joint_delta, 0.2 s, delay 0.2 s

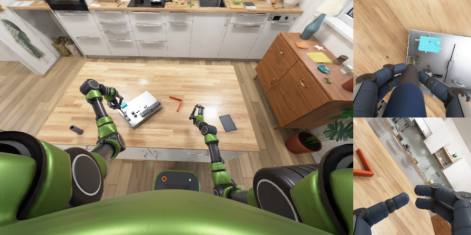R joints -6 -9 97 32 -37 -3, 619 -122 149, 99 12 2, 4 -49 87, 8, tips 0 -13 130, 12 12 130, -12 12 131. L joints 31 27 84 36 -95 115, 595 454 172, -1 3 -100, 74 -67 -3, 19, tips 0 16 144, 12 -18 146, -12 -21 147. Torso joints 647. Base. Camera 101 4 876, 50 2 -87, 4 -100 0

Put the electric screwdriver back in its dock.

R500500500501500499499t500500500i500499500m500500500 L500504511501488509485t500472486i500523490m500528488 B500500500
